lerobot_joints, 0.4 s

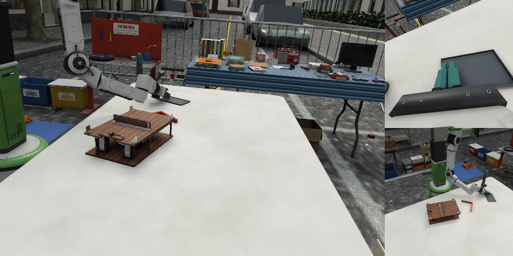R joints 75 16 -115 74 -93 28 -84, 719 291 783, 37 80 -47, 91 -42 0, 6. Torso joints 549. Base. Camera 1058 -1394 1266, -10 93 -36, 99 13 7
{"j1.pos": 74.9, "j2.pos": 16.2, "j3.pos": -115.1, "j4.pos": 74.2, "j5.pos": -92.9, "j6.pos": 28.2, "j7.pos": -84.4, "grip.pos": 7, "t1.pos": 549.2, "forward.pos": 0.0, "left.pos": 0.0, "turn_left.pos": 0.0}

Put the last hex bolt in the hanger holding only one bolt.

{"j1.pos": 74.5, "j2.pos": 17.4, "j3.pos": -115.3, "j4.pos": 76.0, "j5.pos": -94.2, "j6.pos": 28.0, "j7.pos": -81.5, "grip.pos": 0, "t1.pos": 549.2, "forward.pos": 0.0, "left.pos": 0.0, "turn_left.pos": 0.0}
